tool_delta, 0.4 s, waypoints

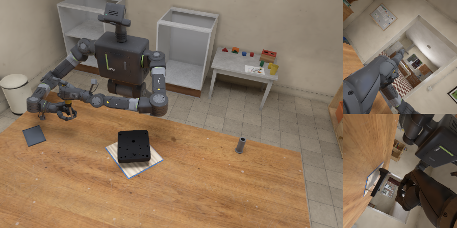R -468 966 1058, 76 20 -62, 63 0 77, 0, tips 18 40 106, 19 52 108, 6 45 63, -10 43 56, -22 42 51. L -512 760 1107, -67 -9 74, 72 17 68, 0, tips 65 -95 79, 21 -34 64, 6 -30 59, -11 -27 54, -29 -43 71. Base. Camera 1126, 5 65 76, 100 -7 0

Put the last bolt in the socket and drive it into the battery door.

R508500501500500500500t502516487i503485490r500500500l500500500 L500500500500500500501t498500500i500499498m500497499r500498496l500500498
